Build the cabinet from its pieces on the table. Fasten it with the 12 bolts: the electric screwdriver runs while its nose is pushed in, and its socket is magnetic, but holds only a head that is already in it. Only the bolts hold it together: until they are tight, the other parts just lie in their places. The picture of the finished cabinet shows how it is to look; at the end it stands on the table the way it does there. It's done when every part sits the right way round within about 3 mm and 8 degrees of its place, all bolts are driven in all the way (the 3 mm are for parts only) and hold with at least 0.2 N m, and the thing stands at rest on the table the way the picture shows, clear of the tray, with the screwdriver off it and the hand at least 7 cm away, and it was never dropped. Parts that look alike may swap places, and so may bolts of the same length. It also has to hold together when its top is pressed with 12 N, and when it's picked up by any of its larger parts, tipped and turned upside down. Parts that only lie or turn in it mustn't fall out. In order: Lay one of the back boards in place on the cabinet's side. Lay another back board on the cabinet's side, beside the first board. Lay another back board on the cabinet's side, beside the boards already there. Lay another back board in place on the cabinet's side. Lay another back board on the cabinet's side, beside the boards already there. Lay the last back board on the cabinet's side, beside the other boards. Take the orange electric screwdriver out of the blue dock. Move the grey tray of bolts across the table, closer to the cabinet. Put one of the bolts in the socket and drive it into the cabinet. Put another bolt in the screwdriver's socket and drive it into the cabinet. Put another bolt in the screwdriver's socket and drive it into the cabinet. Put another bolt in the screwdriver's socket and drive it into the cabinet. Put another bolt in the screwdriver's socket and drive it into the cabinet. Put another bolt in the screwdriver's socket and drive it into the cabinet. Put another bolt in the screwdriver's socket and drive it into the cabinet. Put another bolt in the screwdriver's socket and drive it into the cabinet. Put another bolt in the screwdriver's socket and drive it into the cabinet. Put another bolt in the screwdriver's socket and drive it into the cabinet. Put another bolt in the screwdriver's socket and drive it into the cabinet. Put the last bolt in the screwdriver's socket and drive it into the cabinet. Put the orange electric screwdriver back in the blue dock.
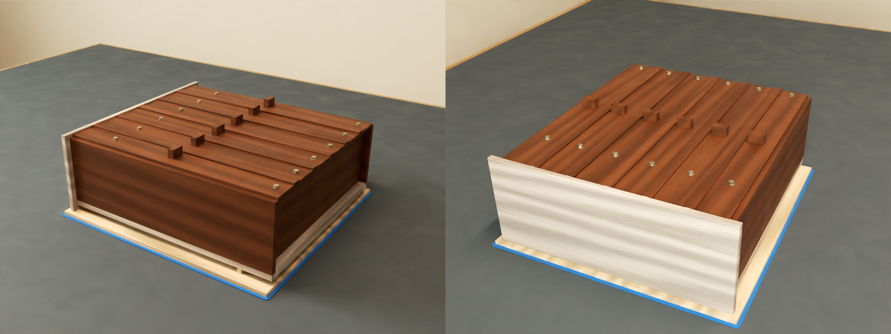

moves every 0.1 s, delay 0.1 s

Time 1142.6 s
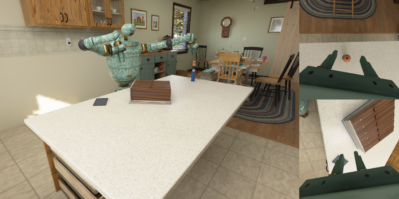C521 R440551613522593470588468465031e358517629 L627548729543585531558500419070e558518766

done
